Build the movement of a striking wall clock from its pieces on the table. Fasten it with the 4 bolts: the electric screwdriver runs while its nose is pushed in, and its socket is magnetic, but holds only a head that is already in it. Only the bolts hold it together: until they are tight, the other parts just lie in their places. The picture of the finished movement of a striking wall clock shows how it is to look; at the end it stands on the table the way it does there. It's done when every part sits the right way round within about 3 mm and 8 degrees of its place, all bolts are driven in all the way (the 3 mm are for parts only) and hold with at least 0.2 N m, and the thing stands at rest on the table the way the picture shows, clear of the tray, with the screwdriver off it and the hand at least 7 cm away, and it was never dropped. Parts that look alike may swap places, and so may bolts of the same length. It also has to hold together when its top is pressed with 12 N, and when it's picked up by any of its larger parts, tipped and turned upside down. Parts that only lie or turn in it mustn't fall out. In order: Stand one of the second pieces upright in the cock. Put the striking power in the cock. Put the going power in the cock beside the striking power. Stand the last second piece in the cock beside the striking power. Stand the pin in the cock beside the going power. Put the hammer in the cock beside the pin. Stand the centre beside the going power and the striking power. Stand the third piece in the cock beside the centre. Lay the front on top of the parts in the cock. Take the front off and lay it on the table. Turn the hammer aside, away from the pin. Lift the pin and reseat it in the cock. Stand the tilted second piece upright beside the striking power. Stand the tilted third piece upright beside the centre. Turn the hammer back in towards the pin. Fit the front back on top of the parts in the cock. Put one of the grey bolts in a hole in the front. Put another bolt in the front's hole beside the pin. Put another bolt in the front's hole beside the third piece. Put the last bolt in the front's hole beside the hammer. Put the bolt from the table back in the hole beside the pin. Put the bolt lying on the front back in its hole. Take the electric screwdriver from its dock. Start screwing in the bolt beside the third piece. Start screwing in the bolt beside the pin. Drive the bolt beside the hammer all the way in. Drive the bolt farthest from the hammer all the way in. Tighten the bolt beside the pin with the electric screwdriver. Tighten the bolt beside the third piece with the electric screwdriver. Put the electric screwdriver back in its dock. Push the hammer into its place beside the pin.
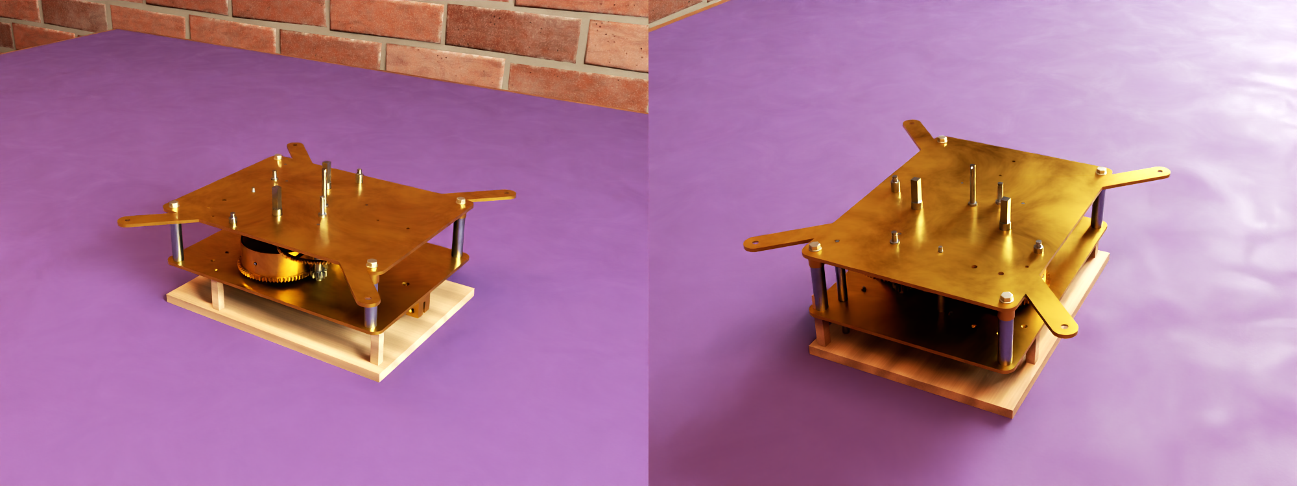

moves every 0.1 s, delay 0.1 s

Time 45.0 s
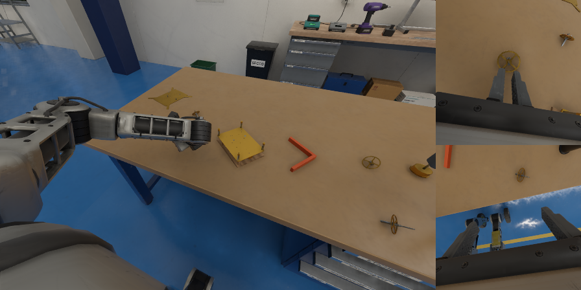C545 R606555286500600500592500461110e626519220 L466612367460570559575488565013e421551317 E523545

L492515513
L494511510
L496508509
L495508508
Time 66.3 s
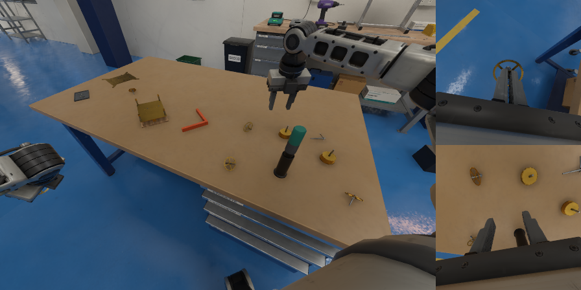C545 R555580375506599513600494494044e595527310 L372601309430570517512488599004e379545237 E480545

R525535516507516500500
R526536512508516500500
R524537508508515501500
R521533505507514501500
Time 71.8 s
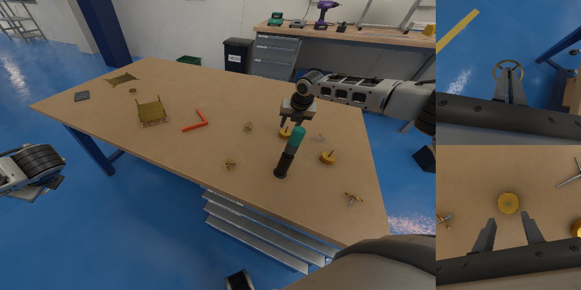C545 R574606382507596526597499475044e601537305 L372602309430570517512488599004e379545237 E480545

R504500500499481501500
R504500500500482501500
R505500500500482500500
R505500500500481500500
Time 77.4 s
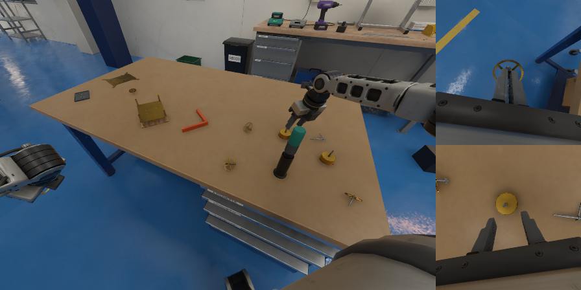C545 R578606383492597523597502525044e603537303 L372602309430570517511488599004e379545237 E480545

R497500502497518500500
R497501501497518500500
R497501501497519499500
R497501501498519499500
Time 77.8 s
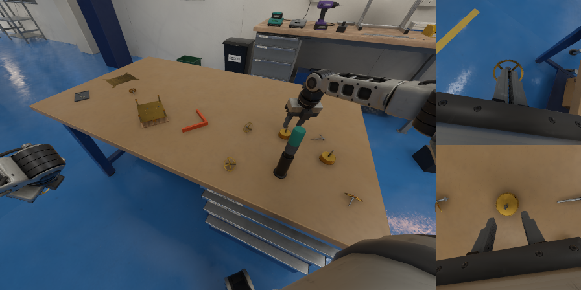C545 R577607384498598520600503497044e600537305 L372602309430570517511488599004e379545237 E480545

R496500501498518499500e492497507
R496500501498518499500
R496500502499518499500
R497500502499519499500
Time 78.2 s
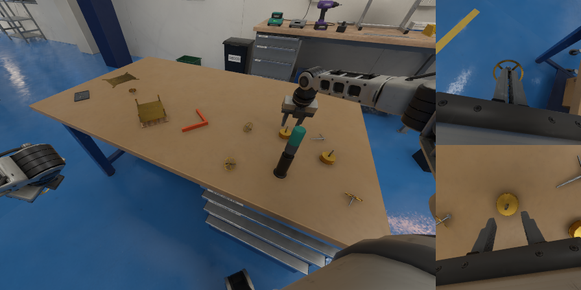C545 R575607384504598517596501473044e596536308 L372602309430570517512488599004e379545237 E480545

R497500502499519499500
R497500503500518499500
R496500502500518498500
R496500501500519498500
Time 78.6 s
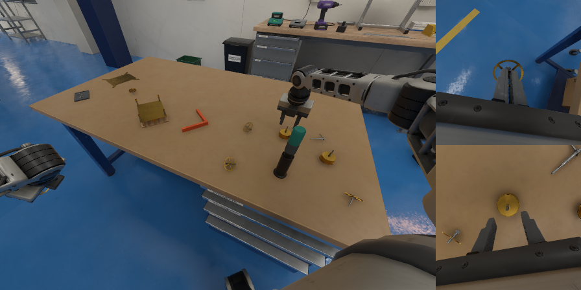C545 R574607385511598514583499444044e593537311 L372602309430570517511488599004e379545237 E480545

R496499501500518498500
R497499501501518498500
R497499502501518498500e490497506
R497500502501518498500
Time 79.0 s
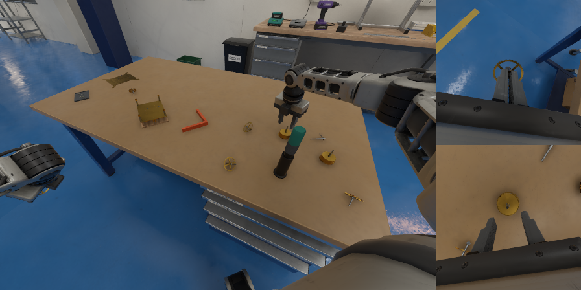C545 R572606386517598511564497423044e588537314 L372602309430570517511488599004e379545237 E480545

R496499502502519497500
R497499501502519497500
R497500501502518497500
R497500501502517497500
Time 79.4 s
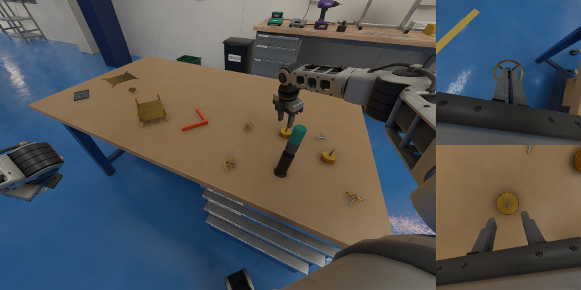C545 R571605386523597507539497408044e583536316 L372601309430570517512488599004e379545237 E480545

R497500501503516497500
R497500501503515498500
R498500501502509499500
R499500500500503499500
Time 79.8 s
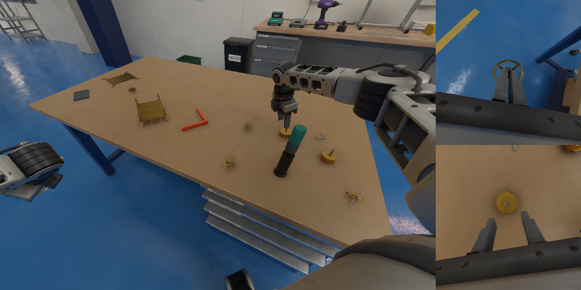C545 R570605387528596505517500401044e579536318 L372601309430570517511488599004e379545237 E480545

hold
R501500500500500500500
hold
R500500500
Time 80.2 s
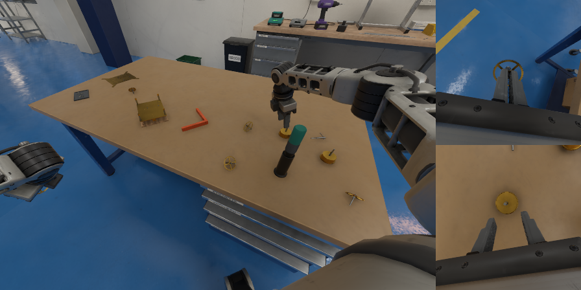C545 R570605387529596504515500401044e578537318 L372601309430570517512488599004e379545237 E480545

hold
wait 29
R500494500
R500483499
R501477499
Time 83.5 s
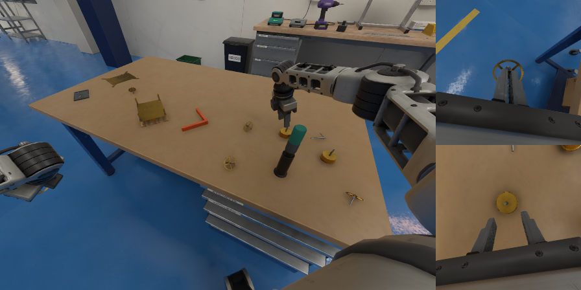C545 R570603387529596504516500401044e578536318 L372601309430570517511488599004e379545237 E480545

R501477500
R501484500
hold
R500499500
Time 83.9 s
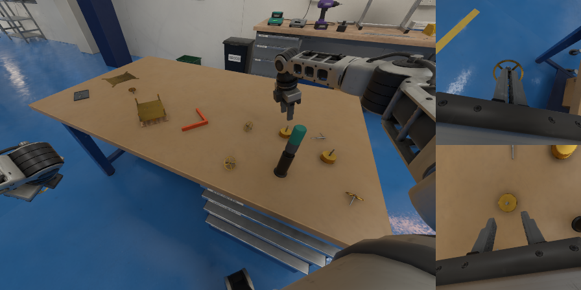C545 R570595386529596504515500401044e581532318 L372601309430570517511488599004e379545237 E480545

hold
hold
hold
B502500500
B510500500
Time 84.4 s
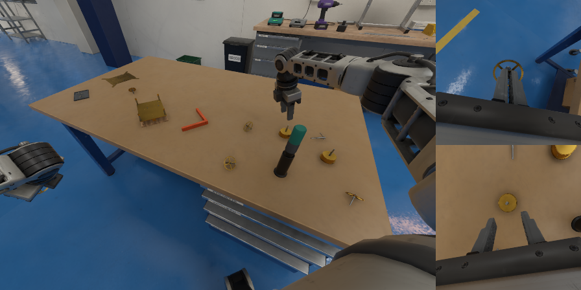C545 R570595386529596504515500401044e581532318 L372601309430570517512488599004e379545237 E480545

B519500500
B519500500
hold
hold
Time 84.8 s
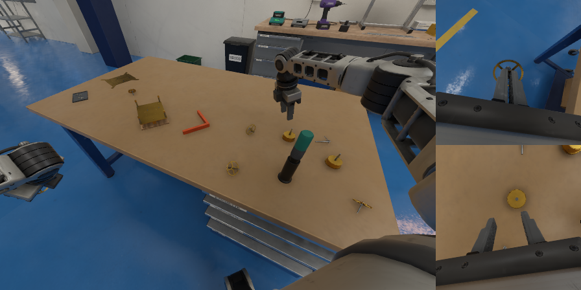C545 R570595386529596504516500401044e581532316 L372601309430570516511488599004e380545236 E480545

hold
hold
hold
hold
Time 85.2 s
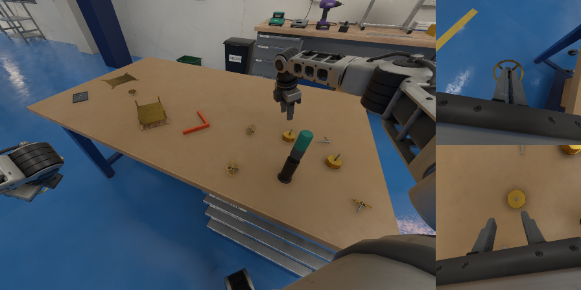C545 R570595386529596504515500401044e581532318 L372601309430570517512488599004e379545237 E480545

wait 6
R501501499501503501496
R504503499502508504500
R506506498502512506496
R506507497502514506500
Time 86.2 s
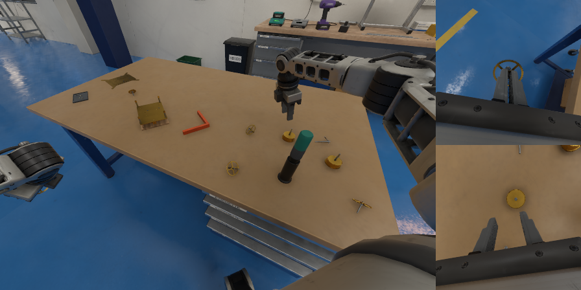C545 R571595386527596504510502401040e582533317 L372601309430570517512488599004e379545237 E480545

R506507496503515506496
R507507496503515506500
R506508496502515506496
R505508496501515506500
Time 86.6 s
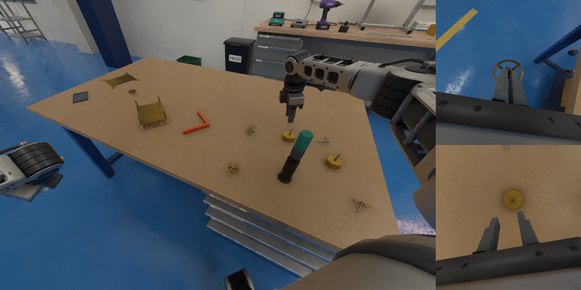C545 R574598385518598503488505401032e586534315 L372601309430570517512488599004e379545237 E480545

R506507496501515506495
R507507496501515506500
R506506497501515506496
R506506497500515506500
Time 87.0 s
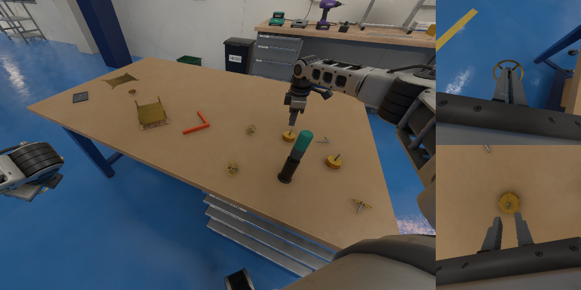C545 R576602383510600501465505407023e589536313 L372601309430570517512488599004e379545237 E480545

R507506497500514506497
R506506498500513505500
R505504498500510504500
hold
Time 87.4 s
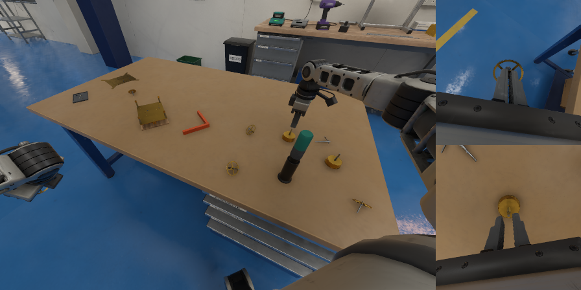C545 R579604382501600500445501416016e591538312 L372601309430570517512488599004e379545237 E480545

hold
hold
hold
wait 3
R499502500
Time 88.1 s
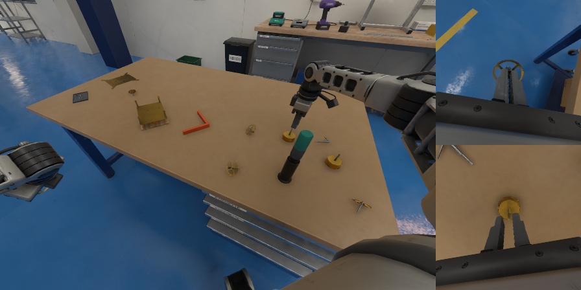C545 R579605382500600500442500419016e592538311 L372601309430570517511488599004e379545237 E480545

R498508500
R498514501
R498516501
R499513500
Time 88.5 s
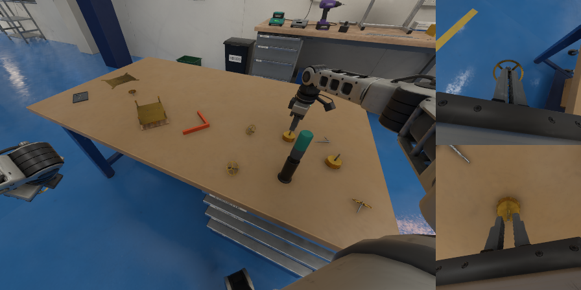C545 R579609382500600500442500419016e591540312 L372601309430570517512488599004e379545237 E480545

R499507500
hold
R500500500
R500500500500500500484e499496501
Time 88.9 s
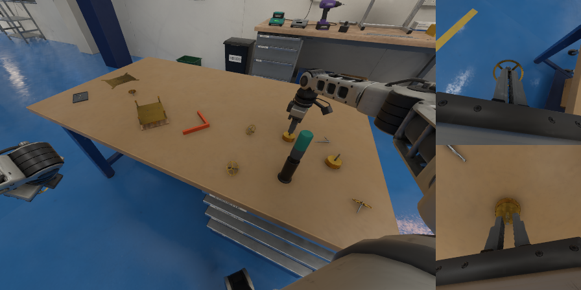C545 R578611382500600500442500419016e590541312 L372601309430570517512488599004e379545237 E480545

hold
R500499500
hold
hold
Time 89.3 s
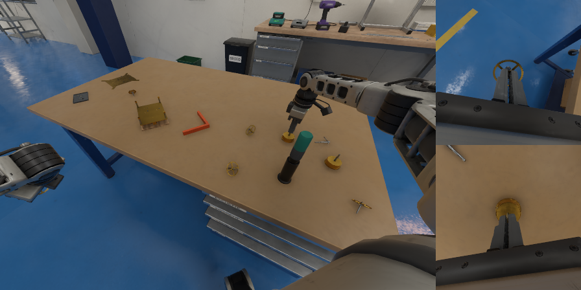C545 R578612382500600500442500419004e589541312 L372601309430570516511488599004e379545237 E480545

hold
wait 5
R500497500
R500491500
R501482500
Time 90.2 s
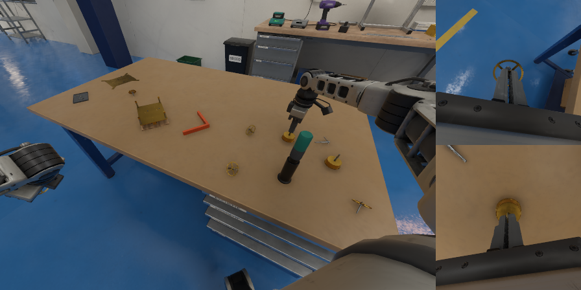C545 R579611382500600500442500419004e590541312 L372601309430570517512488599004e379545237 E480545

R501472500
R500469499
R499471500
R499479500
